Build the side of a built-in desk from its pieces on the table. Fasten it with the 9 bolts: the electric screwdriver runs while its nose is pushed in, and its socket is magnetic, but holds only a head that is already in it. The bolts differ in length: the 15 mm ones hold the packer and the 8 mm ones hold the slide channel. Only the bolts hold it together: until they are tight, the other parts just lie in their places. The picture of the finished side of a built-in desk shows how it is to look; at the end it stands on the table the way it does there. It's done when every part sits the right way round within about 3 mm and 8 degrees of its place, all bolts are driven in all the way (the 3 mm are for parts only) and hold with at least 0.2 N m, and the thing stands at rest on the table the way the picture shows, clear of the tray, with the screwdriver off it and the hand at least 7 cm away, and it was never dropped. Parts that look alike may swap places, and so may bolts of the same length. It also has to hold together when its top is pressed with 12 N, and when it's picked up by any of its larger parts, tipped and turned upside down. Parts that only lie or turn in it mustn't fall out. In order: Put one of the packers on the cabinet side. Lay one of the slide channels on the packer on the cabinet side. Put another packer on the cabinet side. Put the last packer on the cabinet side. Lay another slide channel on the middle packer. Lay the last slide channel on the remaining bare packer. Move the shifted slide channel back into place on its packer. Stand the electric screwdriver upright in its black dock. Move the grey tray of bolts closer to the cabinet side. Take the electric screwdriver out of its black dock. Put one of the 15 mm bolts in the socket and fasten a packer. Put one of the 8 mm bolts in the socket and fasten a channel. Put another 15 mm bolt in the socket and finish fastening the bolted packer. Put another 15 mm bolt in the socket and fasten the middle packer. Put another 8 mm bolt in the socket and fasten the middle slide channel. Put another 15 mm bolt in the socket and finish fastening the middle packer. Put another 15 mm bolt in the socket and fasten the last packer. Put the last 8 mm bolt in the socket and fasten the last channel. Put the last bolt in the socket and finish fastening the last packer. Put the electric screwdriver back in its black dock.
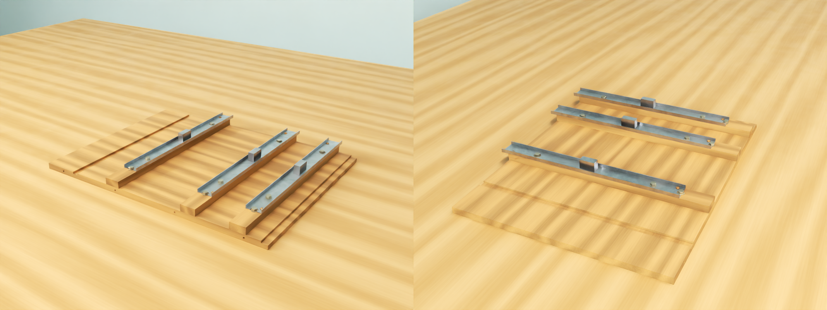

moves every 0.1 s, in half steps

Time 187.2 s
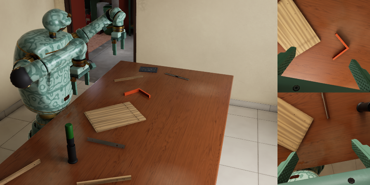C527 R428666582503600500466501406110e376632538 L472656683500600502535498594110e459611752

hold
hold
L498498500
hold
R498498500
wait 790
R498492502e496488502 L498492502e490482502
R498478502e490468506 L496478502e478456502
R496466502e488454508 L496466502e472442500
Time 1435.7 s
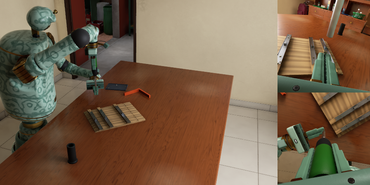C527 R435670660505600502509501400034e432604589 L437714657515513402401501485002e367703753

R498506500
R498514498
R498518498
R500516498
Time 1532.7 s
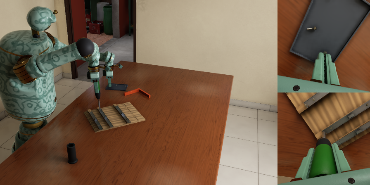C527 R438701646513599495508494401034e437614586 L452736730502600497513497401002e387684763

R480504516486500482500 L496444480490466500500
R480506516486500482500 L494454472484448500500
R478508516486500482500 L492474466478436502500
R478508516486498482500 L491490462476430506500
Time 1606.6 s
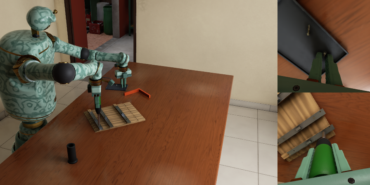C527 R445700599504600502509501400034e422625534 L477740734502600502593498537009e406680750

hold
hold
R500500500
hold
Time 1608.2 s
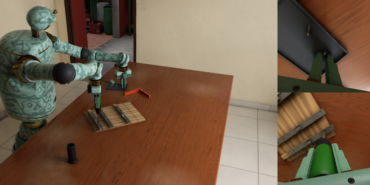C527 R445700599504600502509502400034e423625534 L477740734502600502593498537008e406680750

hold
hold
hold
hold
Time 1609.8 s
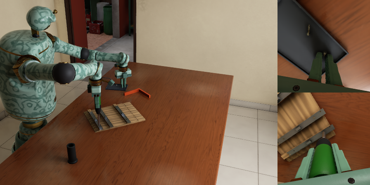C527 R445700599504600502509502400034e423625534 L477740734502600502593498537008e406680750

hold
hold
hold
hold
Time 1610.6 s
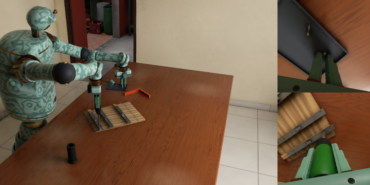C527 R445700599504600502509502400034e423625534 L477740734502600502593498537008e406680750

hold
hold
hold
hold
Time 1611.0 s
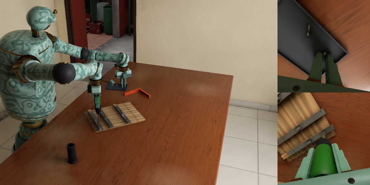C527 R445700599504600502509502400034e423625534 L477740734502600502593498537008e406680750

hold
hold
hold
hold
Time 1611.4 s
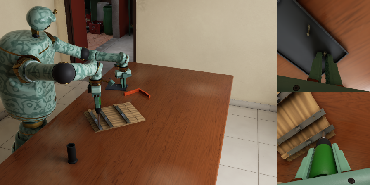C527 R445700599504600502509502400034e423625534 L477740734502600502593498537008e406680750

hold
hold
hold
hold
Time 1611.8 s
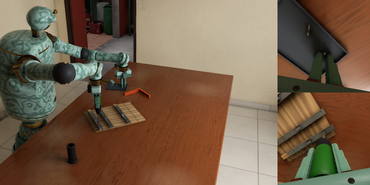C527 R445700599504600502509502400034e423625534 L477740734502600502593498537008e406680750

hold
hold
hold
hold
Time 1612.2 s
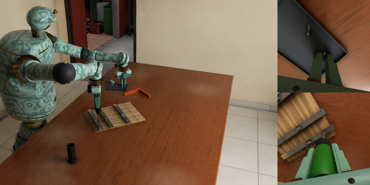C527 R445700599504600502509502400034e423625534 L477740734502600502593498537008e406680750

hold
R500504500
hold
R500504500
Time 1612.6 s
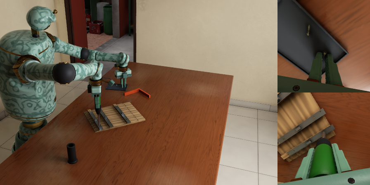C527 R445700599504600502509502400034e423625535 L477740734502600502593498537008e406680750

hold
R500506500
hold
hold
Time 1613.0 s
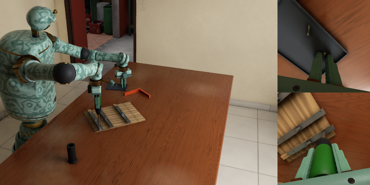C527 R445700599504600502509501400034e423625535 L477740734502600502593498537008e406680750

hold
hold
hold
R500506500
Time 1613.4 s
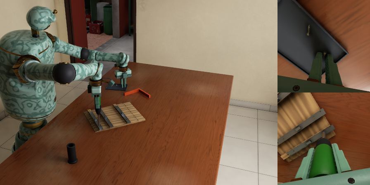C527 R445700599504600502509501400034e423625535 L477740734502600502593498537008e406680750

hold
hold
hold
hold
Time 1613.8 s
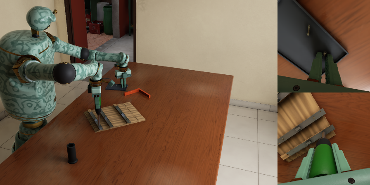C527 R445701599504600502509501400034e423625535 L477740734502600502593498537008e406680750

hold
hold
R500506500
hold
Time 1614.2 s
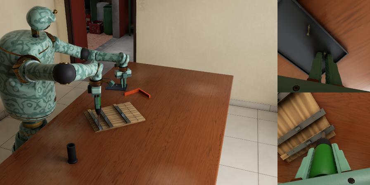C527 R445701599504600502509501400034e423625535 L477740734502600502593498537008e406680750

hold
hold
hold
hold
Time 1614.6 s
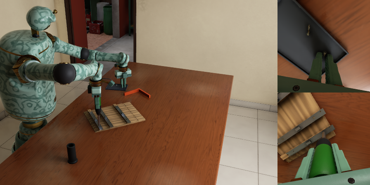C527 R445701599504600502509501400034e423625535 L477740734502600502593498537008e406680750

hold
R500506498
hold
R500504500
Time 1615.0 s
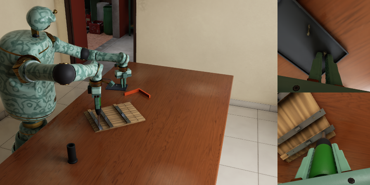C527 R445701599504600502509502400034e423626534 L477740734502600502593498537008e406680750

hold
R500504500
hold
R500506500
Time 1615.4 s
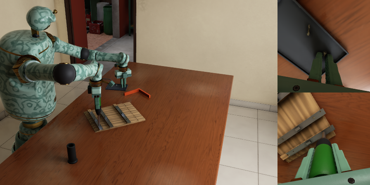C527 R445701599504600502509501400034e423626535 L477740734502600502593498537008e406680750

hold
hold
hold
hold
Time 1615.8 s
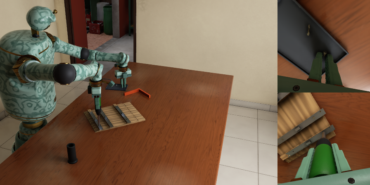C527 R445702599504600502509501400034e423626535 L477740734502600502593498537008e406680750

hold
hold
R500506498
hold
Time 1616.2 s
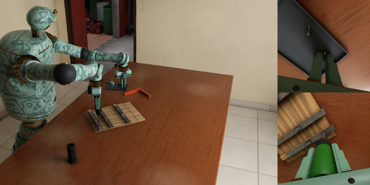C527 R445702599504600502509502400034e423626535 L477740734502600502593498537008e406680750

hold
R500504500
hold
hold
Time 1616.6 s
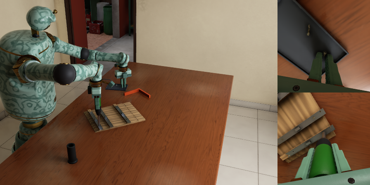C527 R445702599504600502509501400034e423626535 L477740734502600502593498537008e406680750

R500506500
hold
hold
hold
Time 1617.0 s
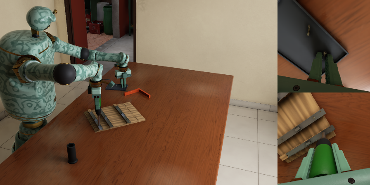C527 R445702599504600502509501400034e423626535 L477740734502600502593498537008e406680750

hold
hold
R500502500
R500498500
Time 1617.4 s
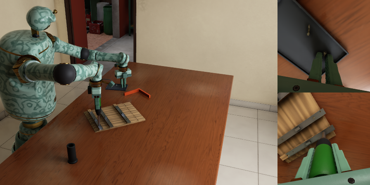C527 R445702599504600502509501400034e423626535 L477740734502600502593498537008e406680750

R500498500
R500502500
R500506500
R500510500
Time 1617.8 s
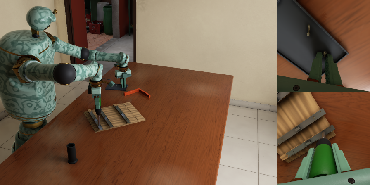C527 R445702599504600502509501400034e423626535 L477740734502600502593498537008e406680750

hold
hold
hold
hold
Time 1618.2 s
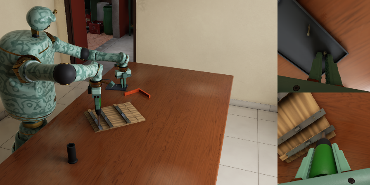C527 R445702599504600502509501400034e423626535 L477740734502600502593498537008e406680750

hold
Re500548486
hold
R500508498
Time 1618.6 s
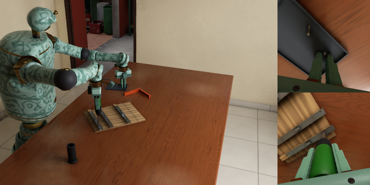C527 R445702599504600502509501400034e423632533 L477740734502600502593498537009e406681751

hold
hold
hold
hold
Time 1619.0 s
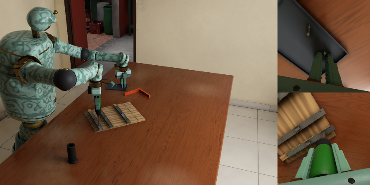C527 R445702599504600502509501400034e423632533 L476740734502600502593498537009e406680751

hold
hold
hold
hold
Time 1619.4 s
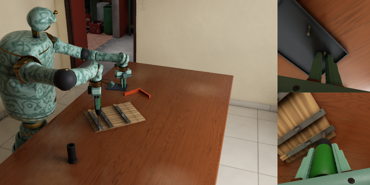C527 R445702599504600502509501400034e423632533 L476740734502600502593498537009e406680751

hold
hold
hold
hold
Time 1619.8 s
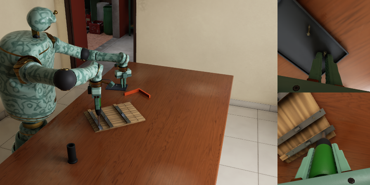C527 R445702599504600502509501400034e423632533 L476740734502600502593498537009e406680751

hold
hold
hold
hold
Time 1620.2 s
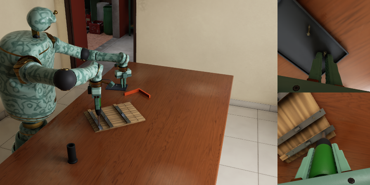C527 R445702599504600502509501400034e423632533 L476740734502600502593498537009e406680751

hold
hold
hold
hold
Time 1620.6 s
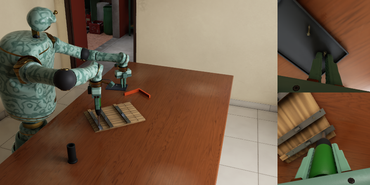C527 R445702599504600502509501400034e423632533 L476740734502600502593498537009e406680751

hold
hold
hold
hold
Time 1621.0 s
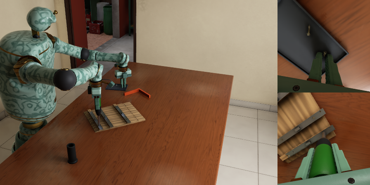C527 R445702599504600502509501400034e423632533 L476740734502600502593498537009e406680751

hold
hold
hold
hold
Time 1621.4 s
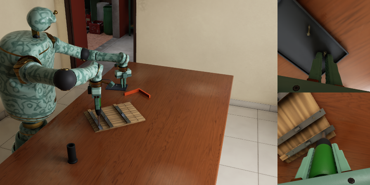C527 R445702599504600502509501400034e423632533 L476740734502600502593498537009e406680751

hold
hold
hold
hold
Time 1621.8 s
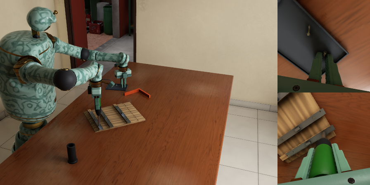C527 R445702599504600502509501400034e423632533 L476740734502600502593498537009e406680751

hold
hold
hold
hold
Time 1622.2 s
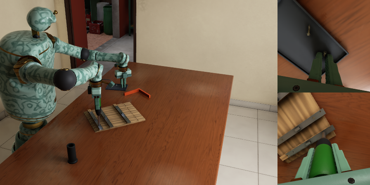C527 R445702599504600502509501400034e423632533 L476740734502600502593498537009e406680751

hold
hold
hold
hold
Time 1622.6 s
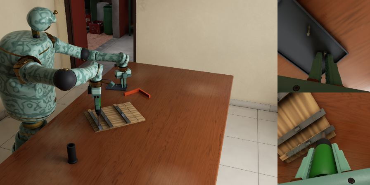C527 R445702599504600502509501400034e423632533 L476740734502600502593498537009e406680751

hold
hold
hold
hold
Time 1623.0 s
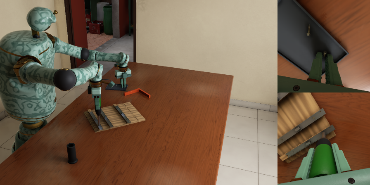C527 R445702599504600502509501400034e423632533 L476740734502600502593498537009e406680751

hold
hold
hold
hold
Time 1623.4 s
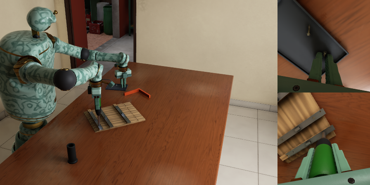C527 R445702599504600502509501400034e423632533 L476740734502600502593498537009e406680751

hold
R500504500 L500502500500500500491
R500500498
R500498500 L500500500
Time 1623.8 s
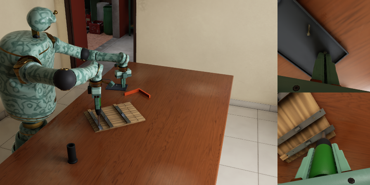C527 R445702599504600502509502400034e423632533 L477740734502600502593498537002e406680751

R498498504494500498500
R498500510490500498500 L500496500
R498502516484500498500 L498482500
R496502520480500496500 L496462496498496500500
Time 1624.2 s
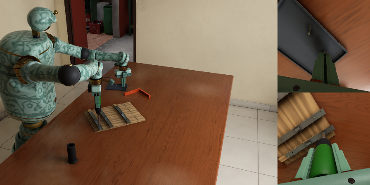C527 R445701602505600493509492401034e427629538 L476738733502600502593498537002e406680751

R496504524478500496500 L492446484492482500500
R494506526478500496500 L484442470484466500500
R494506526476500494500 L477460456478452500500
R494508526478498494500 L471482446472442502500
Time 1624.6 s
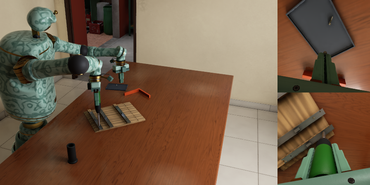C527 R444702607509596475508474404034e434623554 L473728726504599490579503561002e404677756

R494508522480500496500 L469492442470438506500
R496508520482500498500 L471492442468438510500
R496506516486500498500 L471492442468438514500
R496498514490500498500 L469492442468438516500
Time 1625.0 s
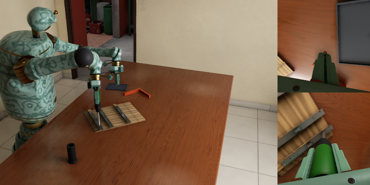C527 R443703612511592462507461408034e438620569 L466727713506595470543524587002e398678760

R496476510 L469492442466440518500
R496452516502500500500 L469490444466442522500
R491440538510500502500 L469488444466444524500
R487440564516500502500 L469490444466444528500
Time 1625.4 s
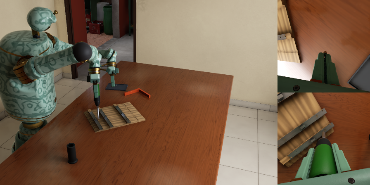C527 R442694618510594466508466406034e436614571 L459725700508587451498549587002e392680763

R485442584520500502500e496480526 L471492444464446529500
R485444592522500504500 L471490446464448531500
R483446594524500504500 L469490446466452534500e470518500
R483446596524500504500 L469490444465454538500
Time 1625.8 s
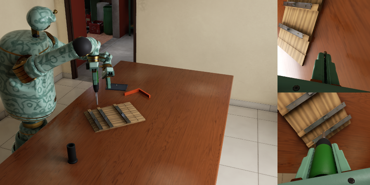C527 R439682637508598482508481402034e436610578 L453722687510574433454563563002e385682764

R485448594524500502500 L469488444463456539500
R485452588522500502500 L469490448463458541500
R485458576520500502500 L469488448463460543500
R489464562516500502500 L469486446463464545500
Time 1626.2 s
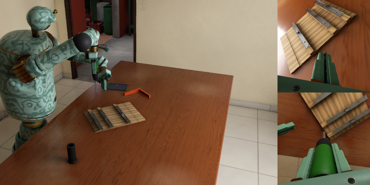C527 R436673654505600497509496400034e434607586 L447719675511558419421554527002e380686764

R491472544512500502500 L469486446461466547500
R494480530508500502500 L471488448461468547500
L471488450463474547500
R500496504 L473488454467478544500
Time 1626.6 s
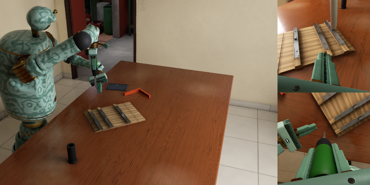C527 R435670660504600501509501400034e434607589 L440716664513538409403525497002e376690763

R500498500 L477490460473482538500
L480492470478486532500
L484494478482492524500
L490496486488496516500
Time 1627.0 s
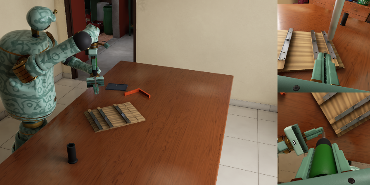C527 R435670660504600501509501400034e434607589 L437714658514527405401502486002e373694761

L496498492
hold
L498498500
L498498500500500500500
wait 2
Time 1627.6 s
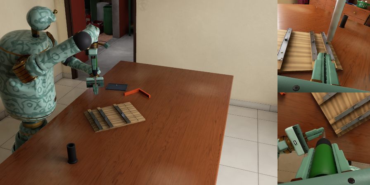C527 R435670660504600501509501400034e434607589 L437713657514526404401500485002e373694760

hold
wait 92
R498502498
R500508498
R500514498
